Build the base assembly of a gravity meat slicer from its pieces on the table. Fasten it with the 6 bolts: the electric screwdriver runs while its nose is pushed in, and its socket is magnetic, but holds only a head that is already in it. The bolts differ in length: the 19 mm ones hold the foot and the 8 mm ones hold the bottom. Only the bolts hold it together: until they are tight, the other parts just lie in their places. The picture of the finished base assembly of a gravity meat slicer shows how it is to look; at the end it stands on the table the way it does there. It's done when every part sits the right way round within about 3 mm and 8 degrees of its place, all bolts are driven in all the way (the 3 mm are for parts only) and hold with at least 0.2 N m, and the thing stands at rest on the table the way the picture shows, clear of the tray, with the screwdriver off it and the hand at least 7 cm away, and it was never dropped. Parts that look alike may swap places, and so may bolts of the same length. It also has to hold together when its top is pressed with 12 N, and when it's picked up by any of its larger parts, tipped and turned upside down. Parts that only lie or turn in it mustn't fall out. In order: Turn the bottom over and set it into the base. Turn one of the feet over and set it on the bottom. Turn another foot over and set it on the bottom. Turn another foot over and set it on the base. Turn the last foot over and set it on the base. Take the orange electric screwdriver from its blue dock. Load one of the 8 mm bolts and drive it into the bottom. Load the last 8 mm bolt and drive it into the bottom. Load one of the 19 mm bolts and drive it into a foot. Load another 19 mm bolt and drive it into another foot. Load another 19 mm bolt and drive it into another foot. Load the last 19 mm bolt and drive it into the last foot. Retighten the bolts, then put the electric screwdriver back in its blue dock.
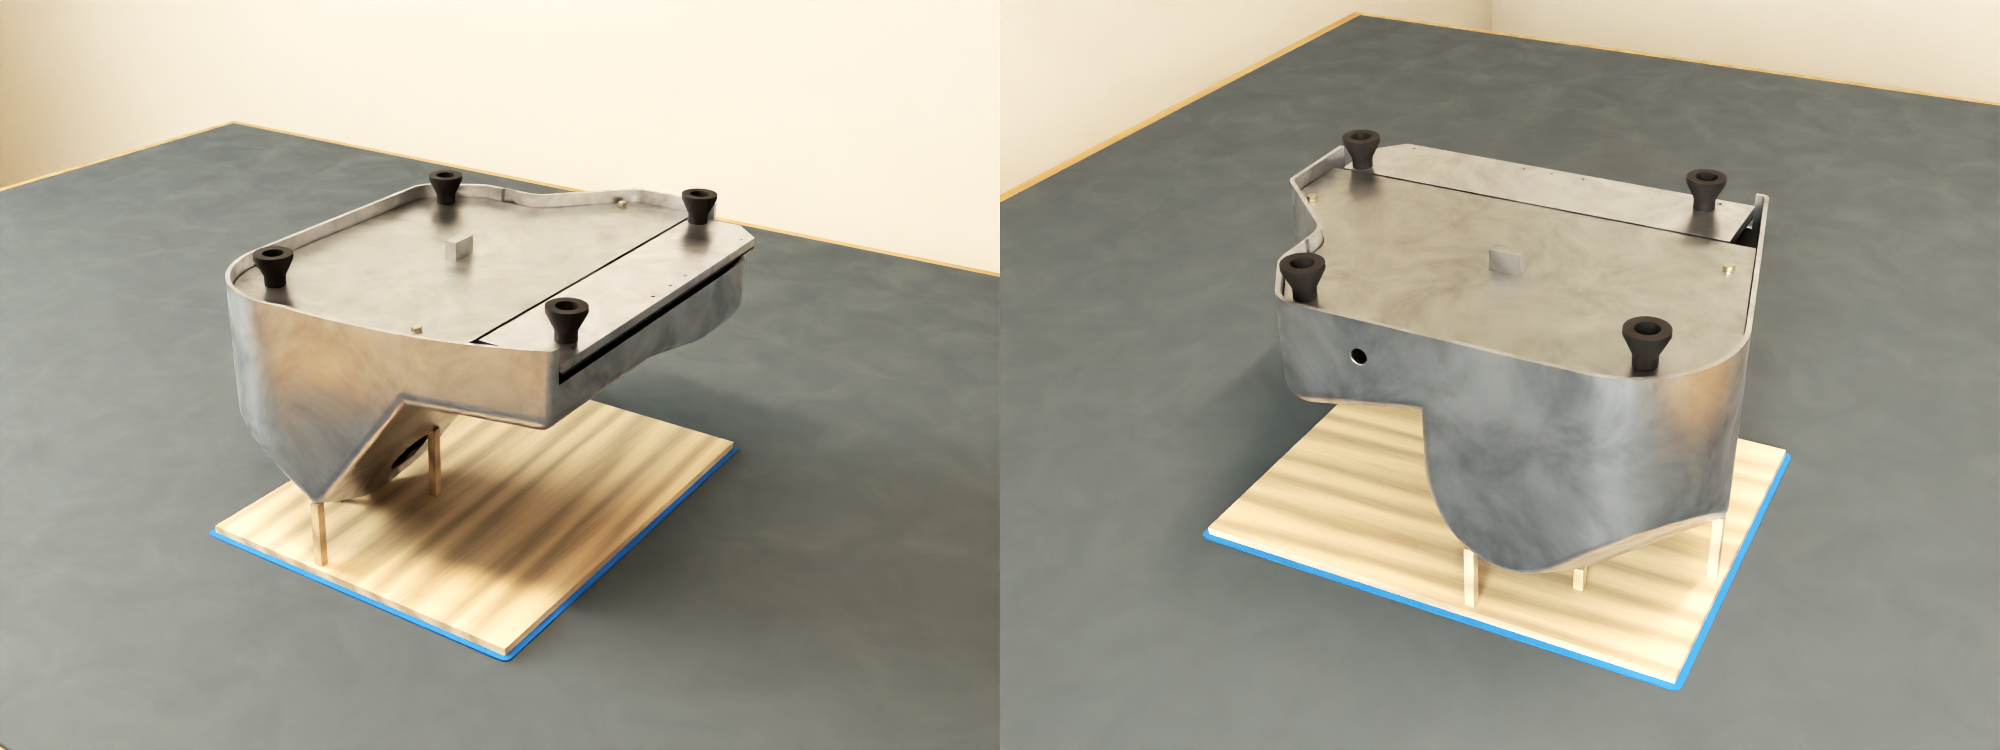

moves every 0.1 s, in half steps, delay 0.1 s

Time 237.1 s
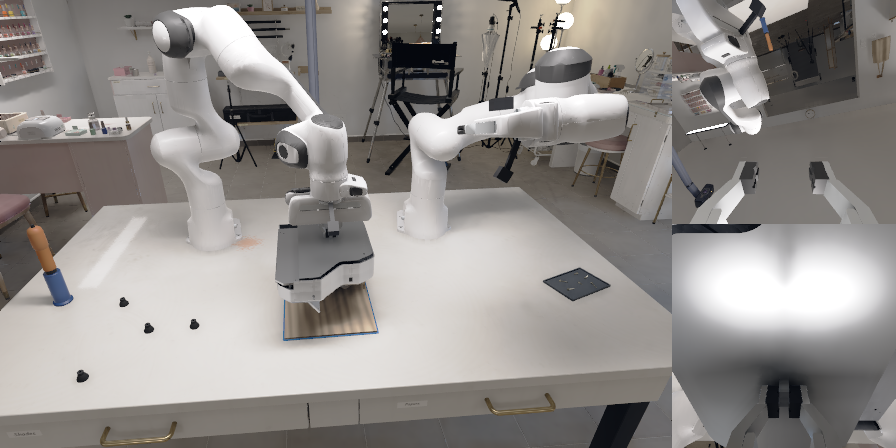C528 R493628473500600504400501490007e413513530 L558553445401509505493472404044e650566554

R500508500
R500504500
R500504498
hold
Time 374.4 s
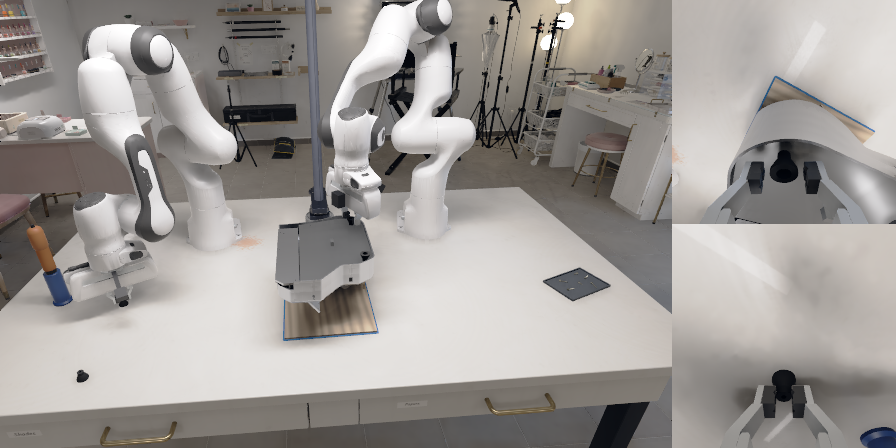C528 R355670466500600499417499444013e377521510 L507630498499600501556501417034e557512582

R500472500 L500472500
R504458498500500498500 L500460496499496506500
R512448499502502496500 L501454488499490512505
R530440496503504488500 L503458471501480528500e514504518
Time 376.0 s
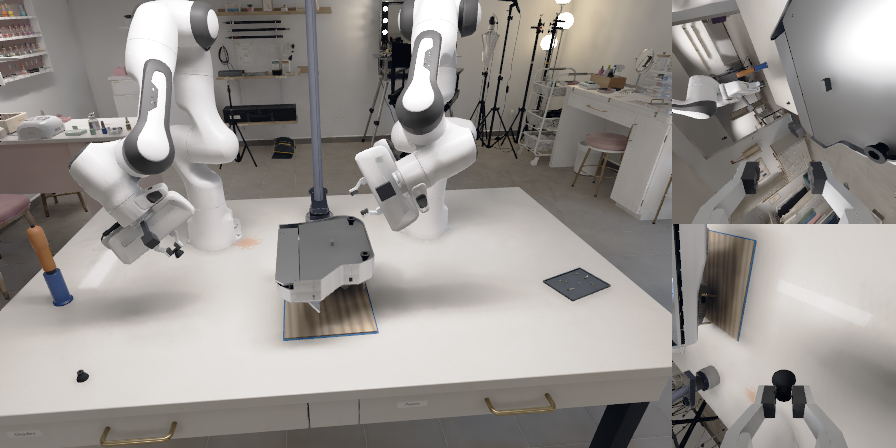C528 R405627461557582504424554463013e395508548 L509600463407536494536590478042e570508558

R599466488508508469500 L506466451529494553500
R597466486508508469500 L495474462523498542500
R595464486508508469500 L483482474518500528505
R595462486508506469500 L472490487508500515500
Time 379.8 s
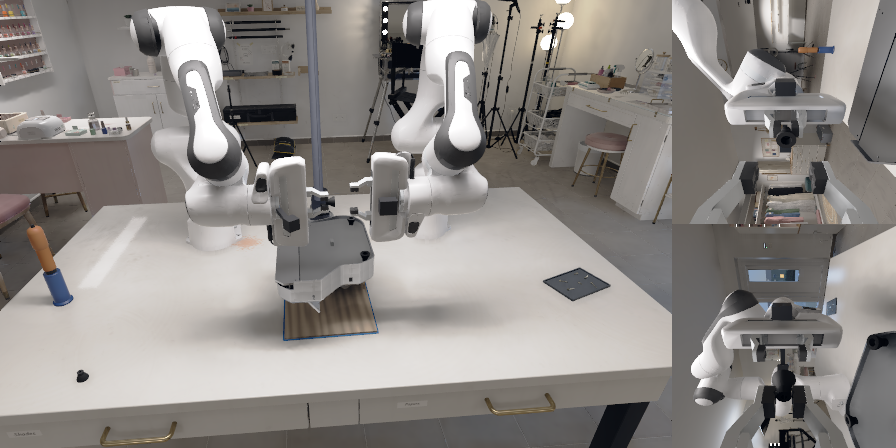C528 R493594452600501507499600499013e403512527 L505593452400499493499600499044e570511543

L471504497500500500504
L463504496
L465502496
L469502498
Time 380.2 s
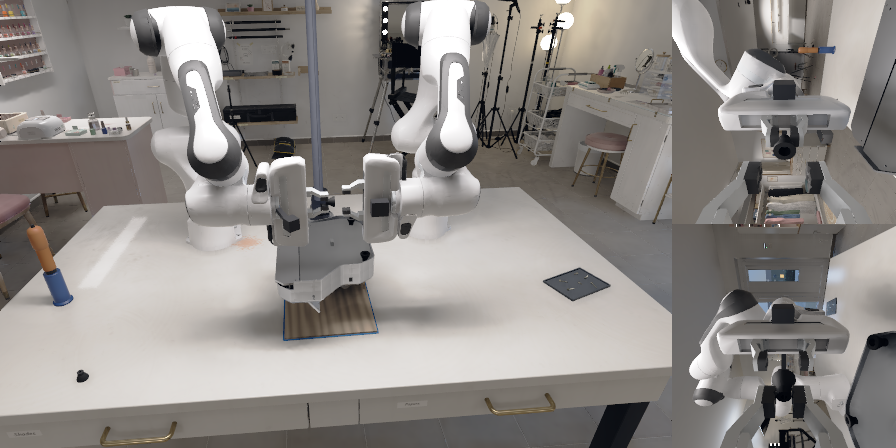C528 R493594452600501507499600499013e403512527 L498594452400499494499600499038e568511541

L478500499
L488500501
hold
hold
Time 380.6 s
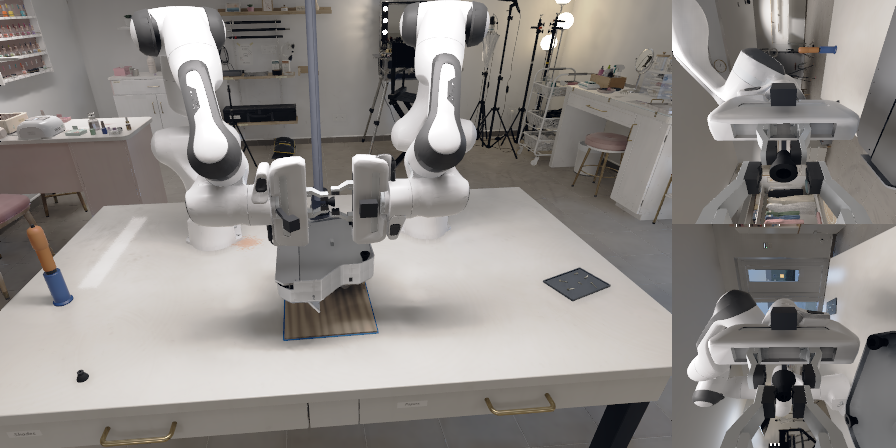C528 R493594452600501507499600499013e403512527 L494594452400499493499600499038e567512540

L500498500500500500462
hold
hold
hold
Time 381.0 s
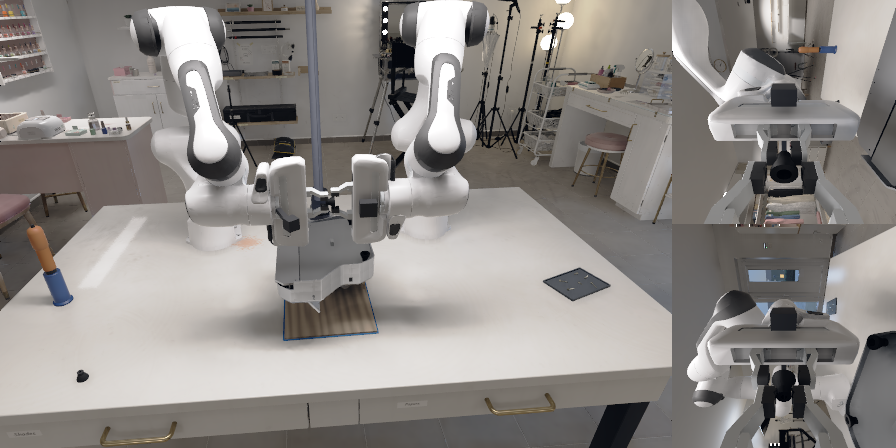C528 R493594452600501507499600499013e403512527 L494593452400499493499600499023e567512540

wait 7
R500500500500500500517
hold
hold
hold
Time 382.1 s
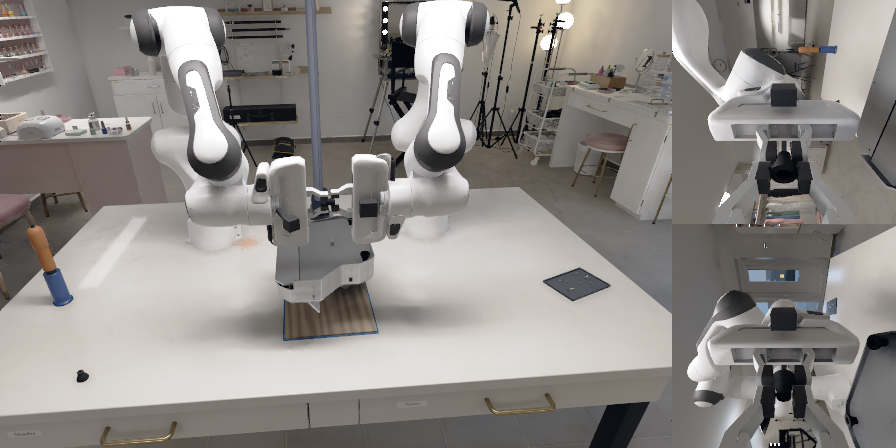C528 R493594452600501507499600499029e403512527 L494593452400499493499600499022e567512540

hold
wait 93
R492500499 L510500499
R477500497 L524500501
R457504493498500502500 L534502500498500496500
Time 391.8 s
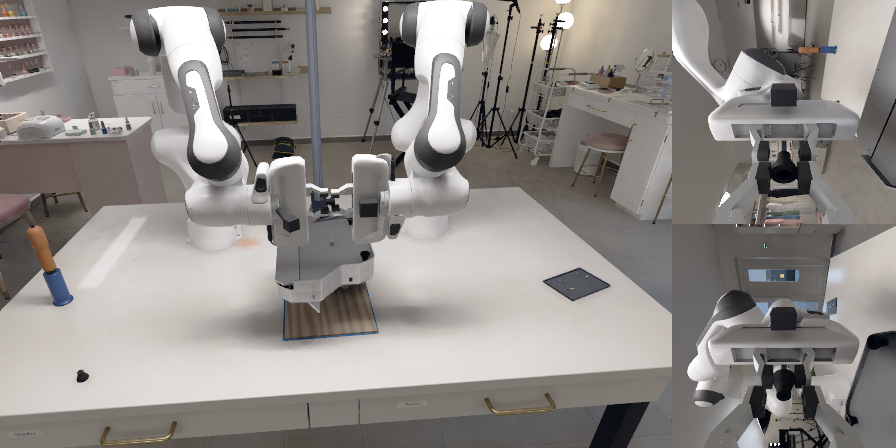C528 R492594451600501507499600499030e403512527 L496594452400499493499600499022e568511541

R438512489497500506500 L536506498495500489500
R425522483494500515500 L517516492487502475500
R420532475491498525505 L486524484477504458500
R418540470489498529500 L463530480469508447500
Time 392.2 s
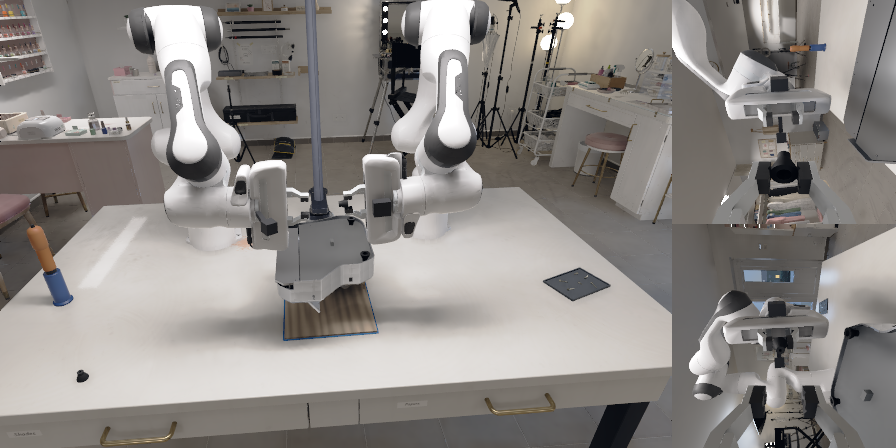C528 R478597448599509506491600496030e400511529 L501596451401512494512599492022e568511543

R418546470488498530500 L459532481469510441500
R416548470488496532500 L461534479468514439500
R414546468488496532500 L459532477469516441500
R414546468488496532500 L459532477471520441500
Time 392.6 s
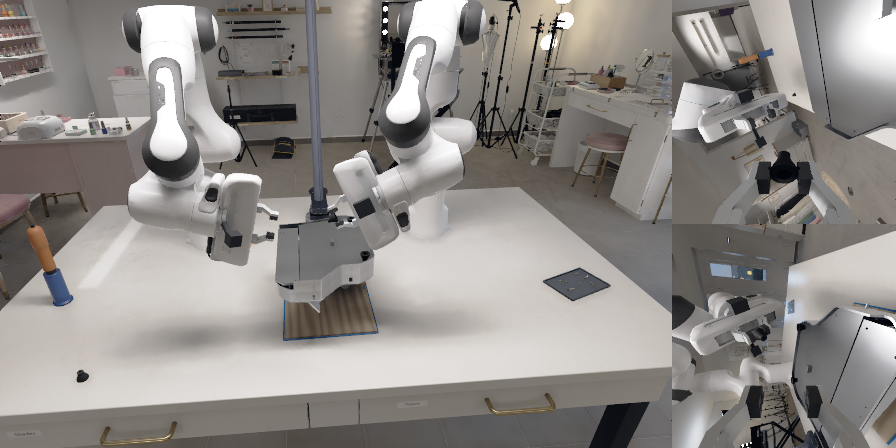C528 R460607442595531506470594487035e397512527 L493603446414551496549581468022e564511542

R414546468490496531500 L459532479475524441500
R416546468490496531500 L459530477477526442500
R416546468490494531500 L461532479479530442500
R416544468490494531500 L461532479483532444500
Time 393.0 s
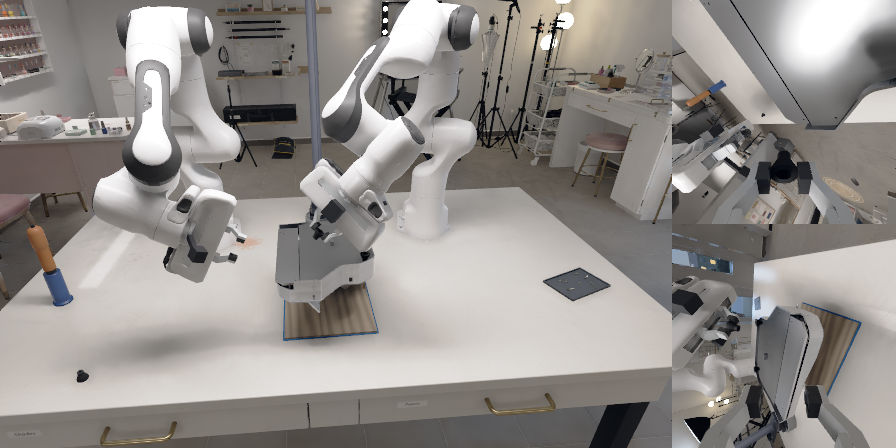C528 R441616435585552506450584478035e395513523 L485610441443582498569547445022e558514535

R413544466490494531504 L461532479485534445500
R415544466490494531500 L463532480489534447500
R416546468490492533500 L467530480494534448500
R416544470490492533500 L474530483497528456500
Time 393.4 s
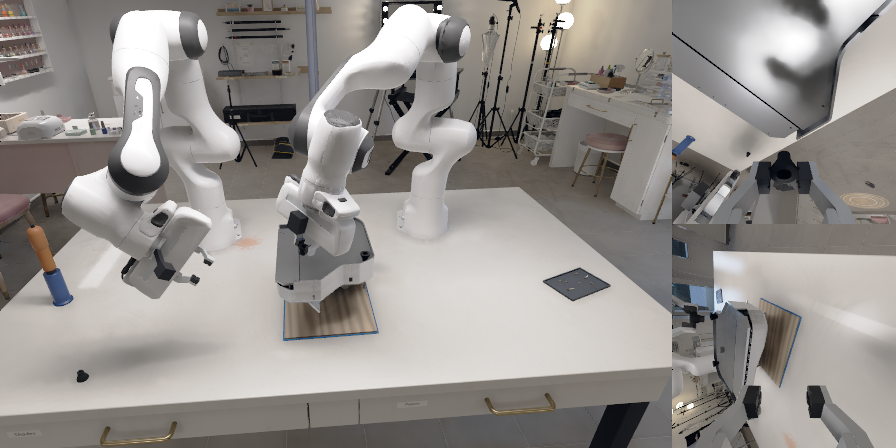C528 R425624429573568505436570470039e393514519 L478616437475597499566517427022e552519527

R414544470492492531500 L480534488498520468500
R414544470492492531500 L489536493500510482500
R414546470492492533500 L496534498
R414544468492492533500 L498522500
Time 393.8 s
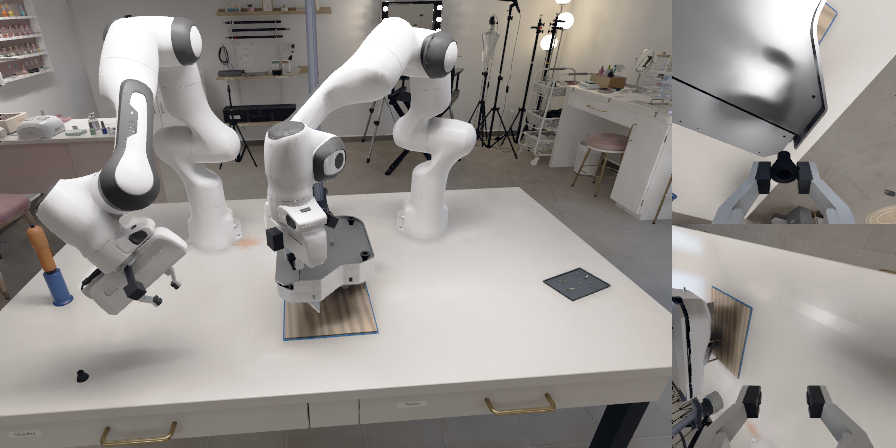C528 R404635421552585504423549460039e391518511 L474624434500600501556500417022e544527519

R413546466494492531500
R411546466494490531500
R412544468494490533505
R412542468494490533500 L500500500
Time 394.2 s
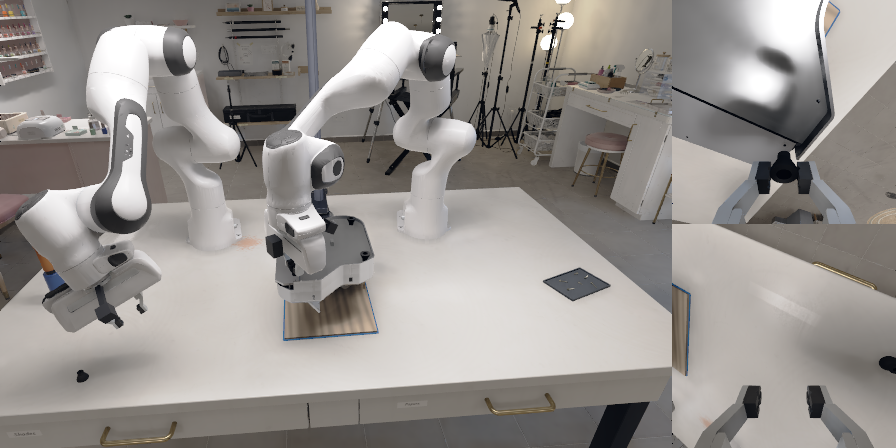C528 R385645414531595502417528453039e389523503 L474626434500600500556500417022e544527519

R416544468496490533500
R420542469496492531497
R428538472495492527500
R443530479497494523500
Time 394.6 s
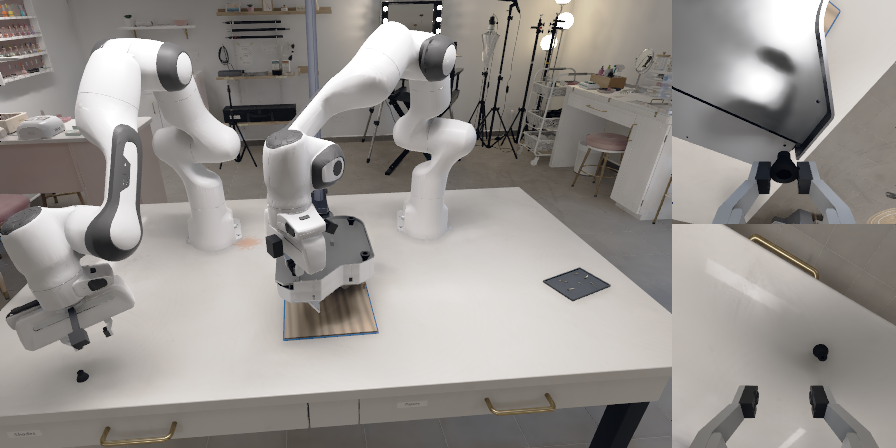C528 R369652409512599501416510447044e389528496 L474626434500600500556500417022e544527519

R464522484498496516500
R480510488499496508500
R491504495
hold
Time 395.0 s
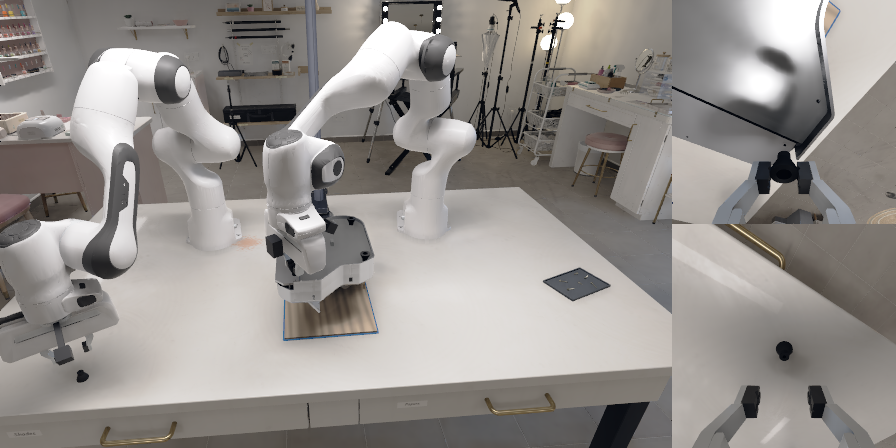C528 R360657405500600500418500443041e389533491 L474626434500600500556500417022e544527519

hold
hold
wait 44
R500500500500500500496
R502508500 L500504500
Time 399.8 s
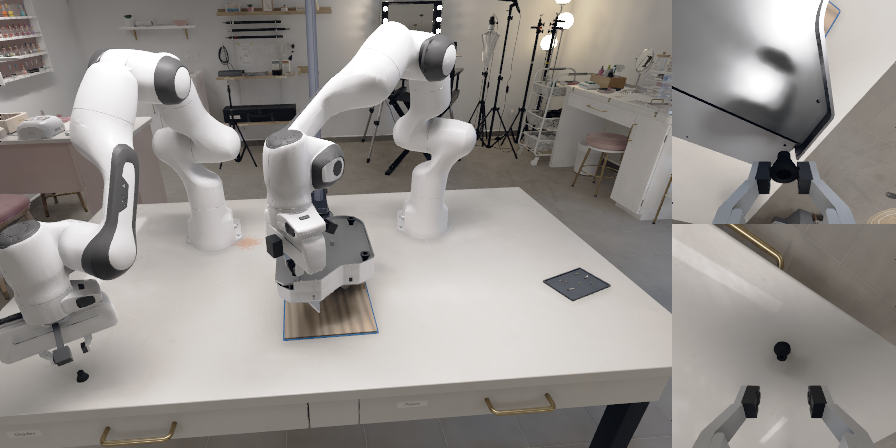C528 R360657405500600500418500443041e389533491 L474626434500600501556500417022e544527519

R502518502500500500491 L500510500
R502530502 L500514500
R502534500 L500512500
R504536498 L502510500
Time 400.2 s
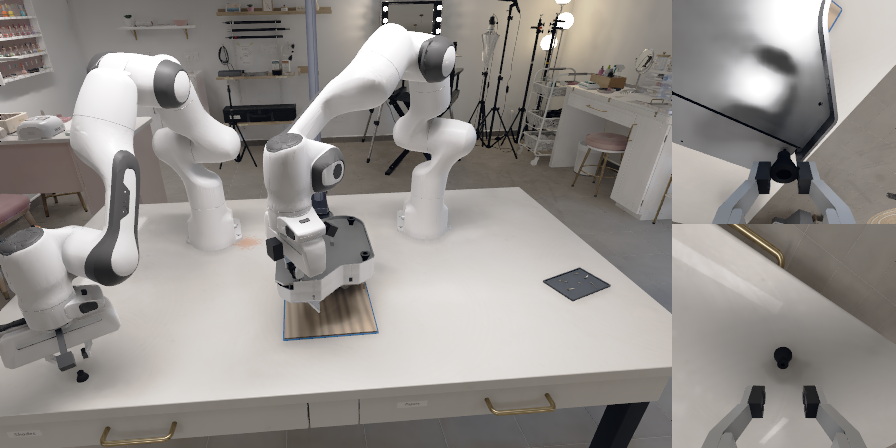C528 R360663405500600500418500443032e389536489 L474628434500600500556500417022e543528518

R502532498 L502508500
R502526500 L502506500
R500522500
R500514498
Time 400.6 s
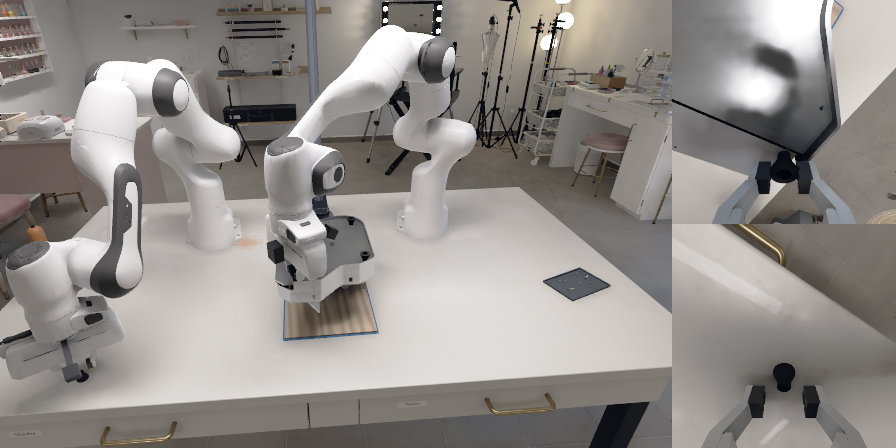C528 R361669405500600500418500443032e388539486 L474629434500600501556500417022e543528518

R498508500
hold
R500500500500502500468
hold
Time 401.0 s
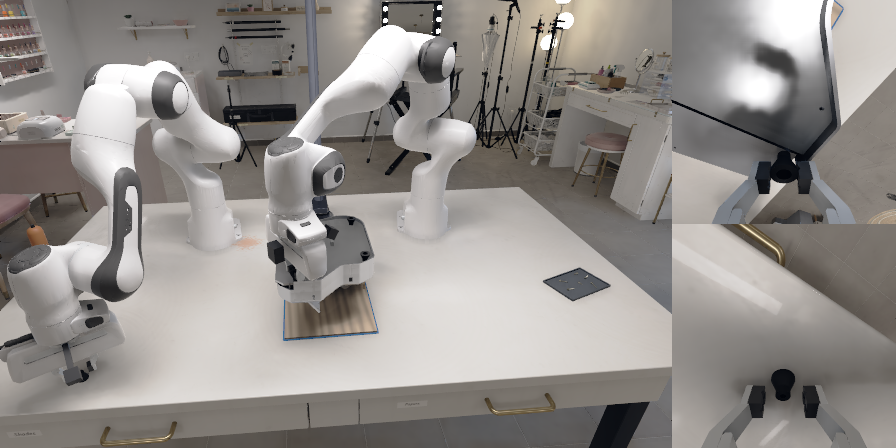C528 R360670405500600500417500444032e388540485 L474629434500600501556500417022e543528518

hold
hold
hold
hold
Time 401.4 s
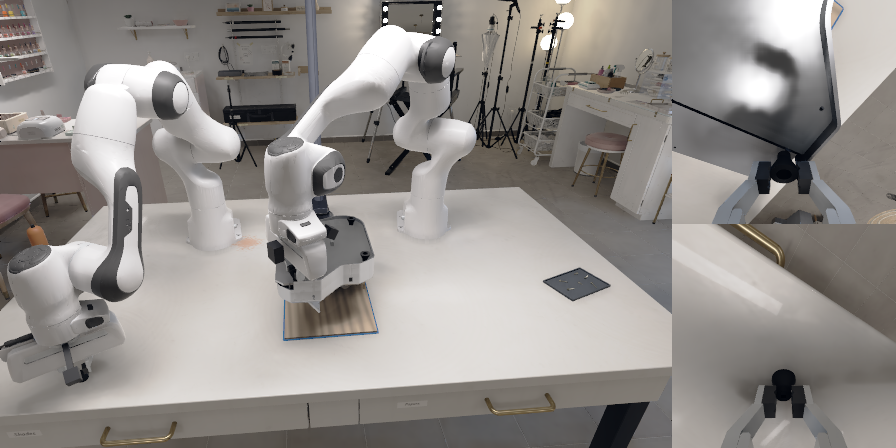C528 R360670405500600500417500444012e388540485 L474629434500600501556500417022e543528518

L500500500500502500515
L500500500500502500512
hold
hold
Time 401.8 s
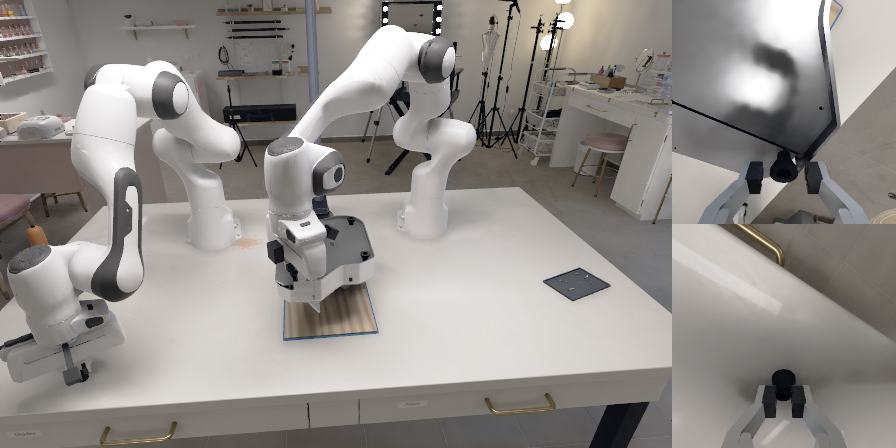C528 R360670405500600500417500444012e388540485 L474629434500600501555500417034e543528518

hold
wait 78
R500494500 L500496500
R500482500 L500482500
R502466500 L500466500498498502500
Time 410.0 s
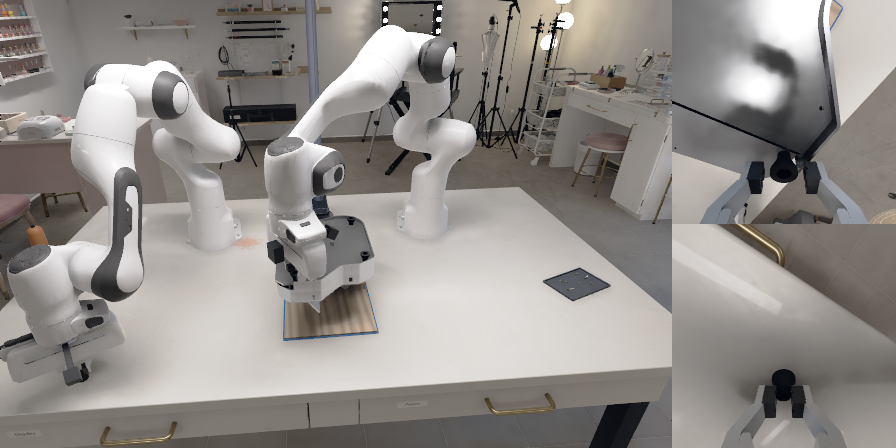C528 R360669405500600500417500444012e388539486 L474629434500600501555500417034e544528518

R506454501500500498500 L506454501499494508500
R517446506501502494500 L515452506500488518505
R536438514502504486500 L526460513502478534500
R555432520503506477500 L535468520504470546503
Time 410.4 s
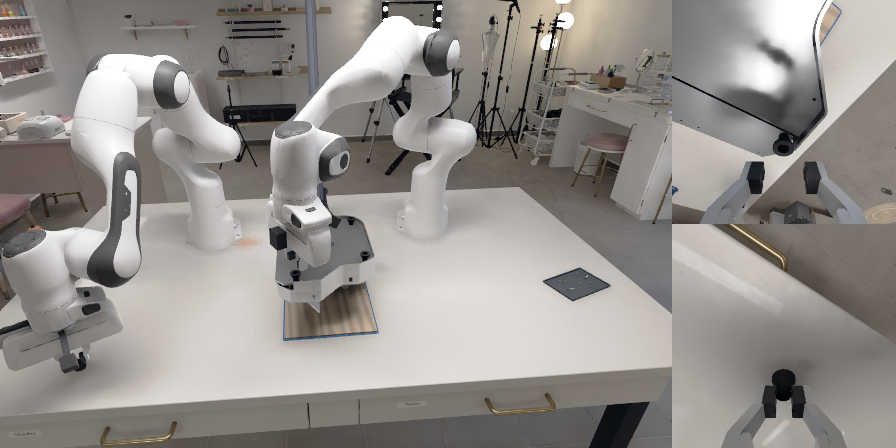C528 R363658406503600500417502445012e389532493 L476619435490600500561506421036e550522524

R565430522503508471500 L543470523507466554500
R569430524504510469500 L545468523509464557500
R574436527504510469500 L549468520513466557500
R576442531506510469500 L547468522517468556503
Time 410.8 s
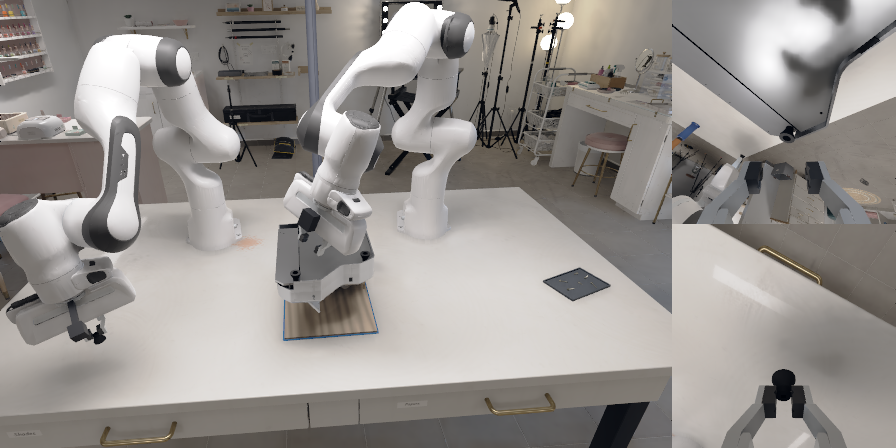C528 R377644411523597501415520451012e388523504 L485613440452588497570536439037e559514535

R583452532506510467500 L547468522521470558500
R586456532506508467500 L545466525525474557504
R590462531506508469500 L547466522527478557500
R594464529507508471500 L545464523529480559500
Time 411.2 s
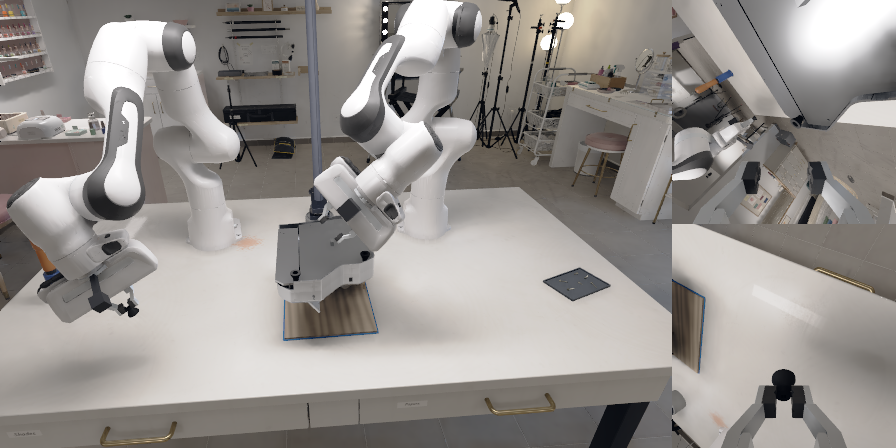C528 R395633418544590502419541458012e390517512 L495605445421561494558572461041e565511544

R598464530508508469500 L547464522531484559500
R596460531508508469500 L545462523531488559503
R592460531508508469500 L545462523531492557500
R592464531508506469500 L539466519528496551500
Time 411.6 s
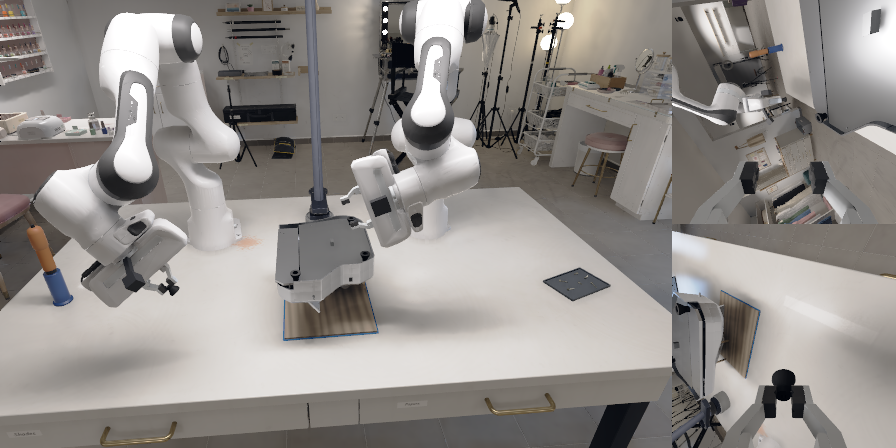C528 R413626423561579503426558465012e392515517 L504599449404528493529594483044e568510546

R592464529508506469500 L520476514521500538500
R592462531511506471500 L497488508515502524500
R593462533511506471500 L480496502508502513500
R595462533510504469500 L478500499
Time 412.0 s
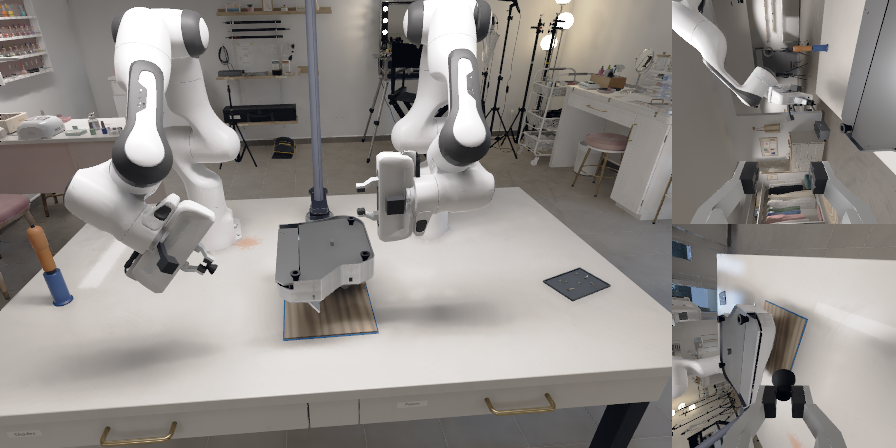C528 R435617431578562505441577474012e395512524 L508593453400500493501600499044e570511543

R592464531510504469500 L486500500
R592464527511504471500 L494500501
R590464527511504471500 L498500500
R590464529511504471500
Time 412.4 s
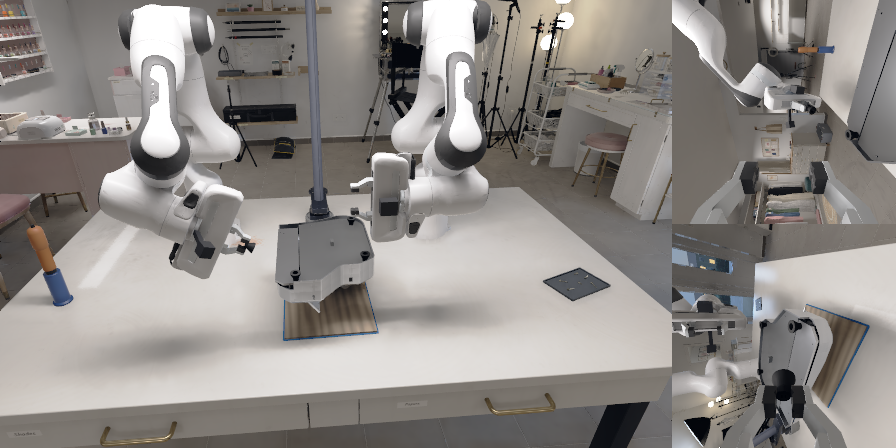C528 R452610437589545506456588481012e397512526 L505593452400499493499600499044e570511542

R590462531511504471500
R591462533511504471500
R591462533512502470500
R588464532512502470500
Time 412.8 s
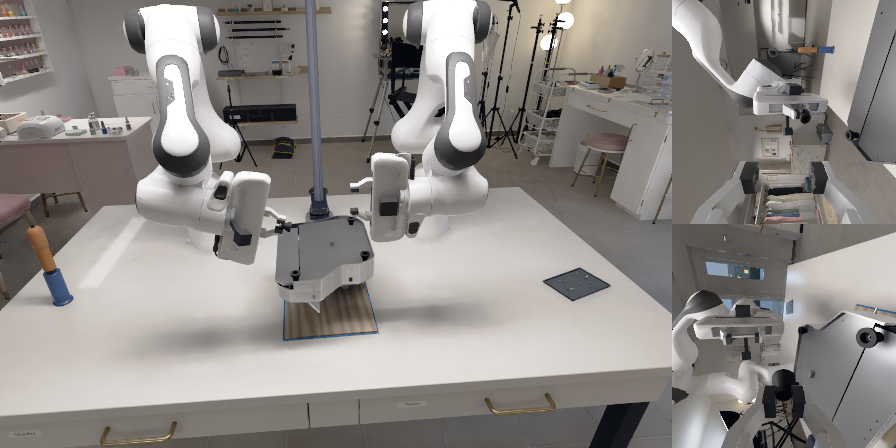C528 R474601445597522507478597491012e400511528 L505593452400499493499600499044e570511542

R582468528511502472500
R570472526507502477500
R548480516506502483500
R531488510505500489500
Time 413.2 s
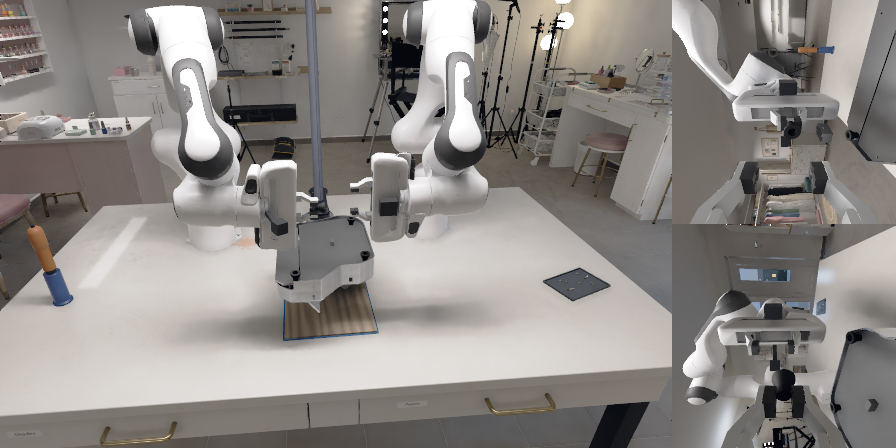C528 R490595451600504507496600498012e403512527 L505593452400499493499600499044e570511542

R515496504502500496500
R504500502
hold
hold
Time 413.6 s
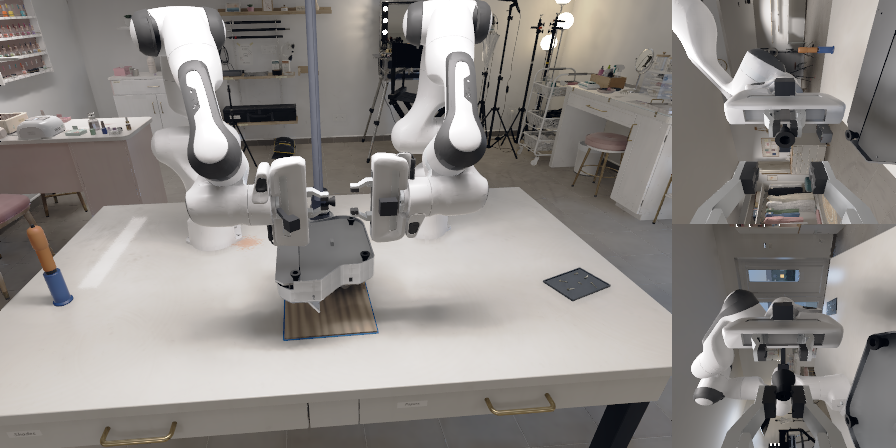C528 R493594452600501507499600499012e403512527 L505593452400499493499600499044e570511542

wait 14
L500500500500500500497
L492500499
L478502499500500500504
L466504500
L462504499
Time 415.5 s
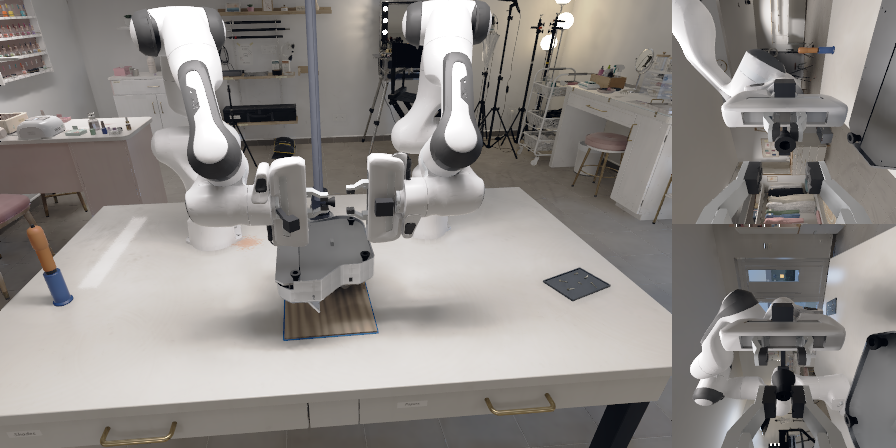C528 R493594452600501507499600499012e403512527 L502593452400499494499600499038e569511542

L466502498
L471500497
L484498498
L494498499
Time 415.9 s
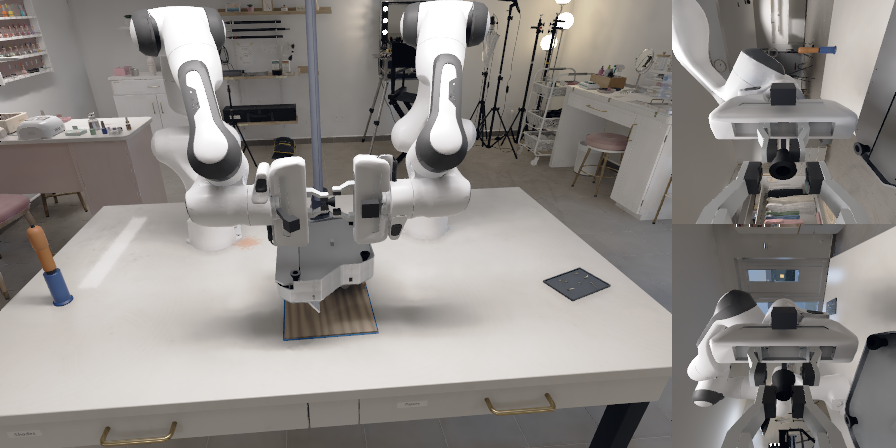C528 R493594452600501507499600499012e403512527 L495594452400499493499600499038e567512540

hold
L500500500500500500462
hold
hold
hold
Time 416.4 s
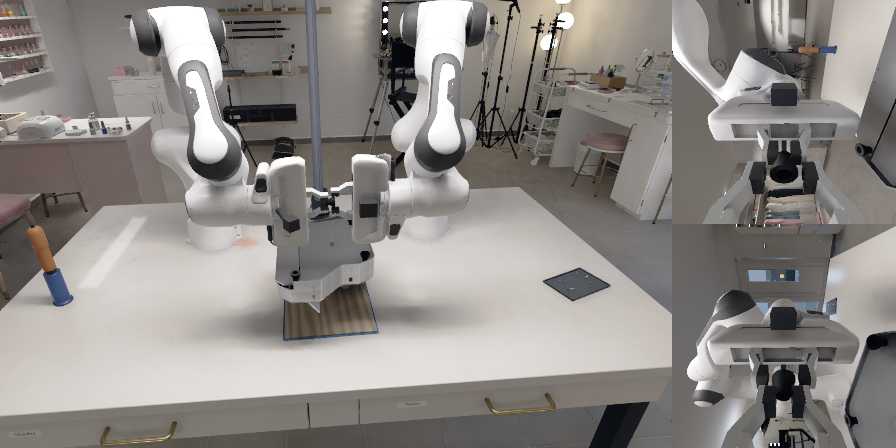C528 R493594452600501507499600499012e403512527 L494594452400499493499600499022e567512540

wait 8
R500500500500500500518
hold
hold
hold
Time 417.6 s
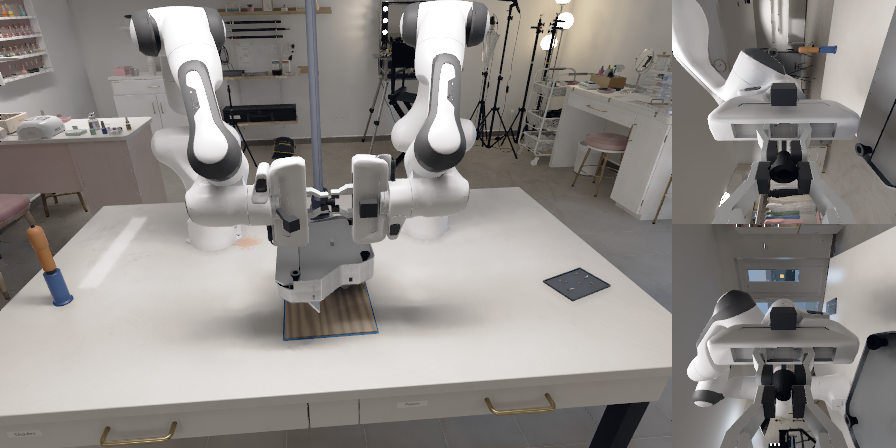C528 R493594452600501507499600499021e403512527 L495594452400499493499600499022e567512540

hold
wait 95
R496500500 L504500500
R484500500 L516500502
R466500498 L529502503500500498500
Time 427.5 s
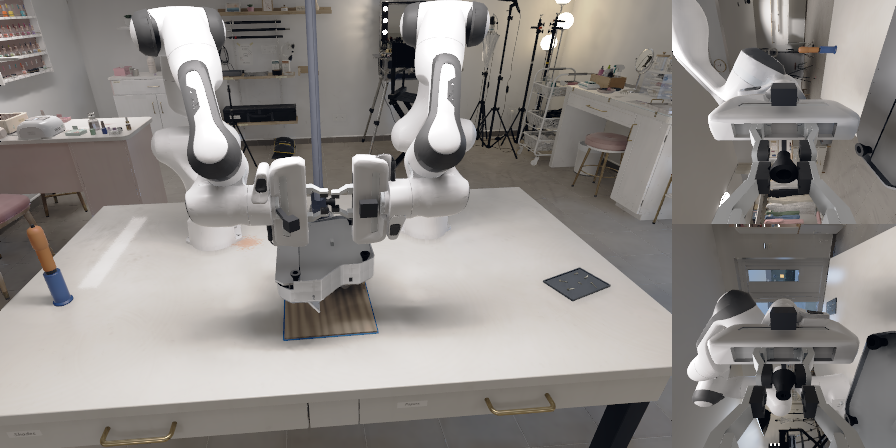C528 R493594452600501507499600499030e403512527 L495594452400499493499600499022e567512540

R439502497500500504500 L533506506495500493500
R417504500499500510505 L522510515490502483500
R406504505498500518500 L491518527482504468500
R399506510499498524504 L462526537474506453500
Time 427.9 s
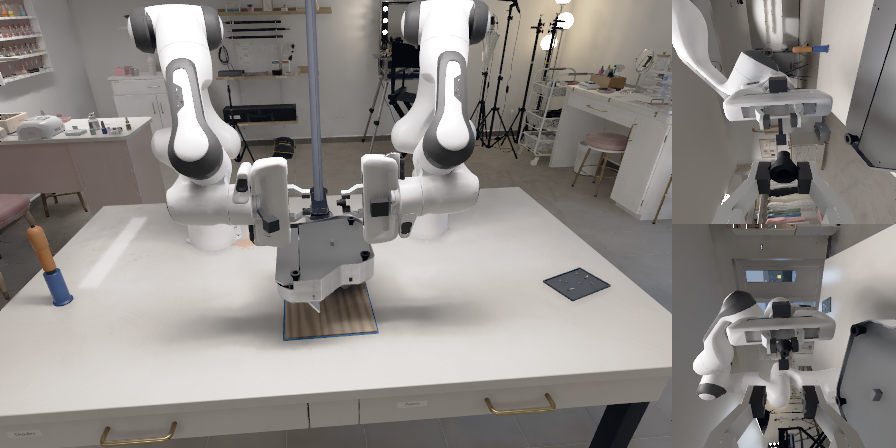C528 R478594452600506506494600499030e399510534 L501595454401508493508599494022e568510546

R399508510497498529500 L447530543469508443500
R399508510497498529500 L447532545468510439500
R399506512499498528500 L445532545468516439500
R395506515499500528504 L445532545471520441500
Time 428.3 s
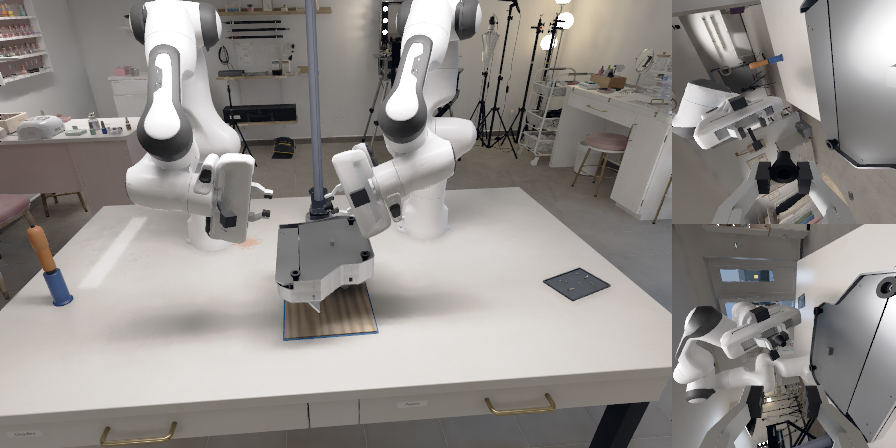C528 R456596454597525506475597498034e396508545 L490602463411546495545584472022e565509557

R397506515497498529500 L447534543473522441500
R397506515497498527503 L447534543475524441500
R401508512499498526500 L447532541479528444500
R402510510499498526500 L448528539482528448500
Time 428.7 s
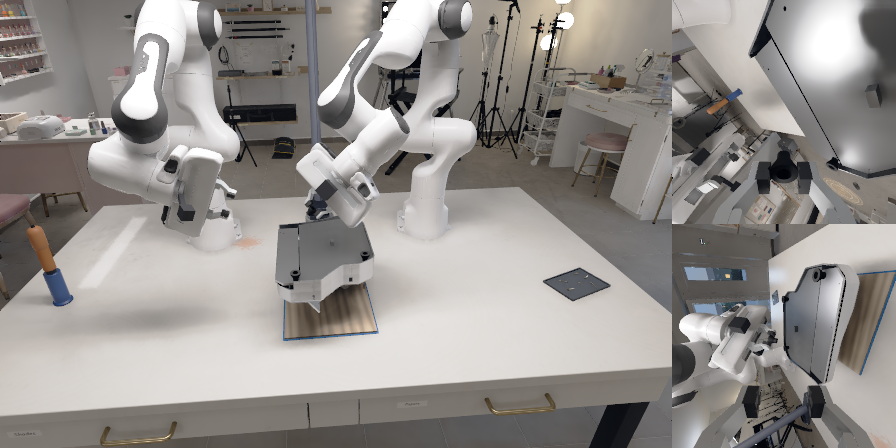C528 R434597457590544505456590496040e395508554 L479609472438579497568551448022e561509557

R409510511499498526500 L452526538486530451500
R413508511499500524500 L454524540488530453500
R411508513499500524504 L454526540492532453500
R403508514499498526500 L453526542496534452500
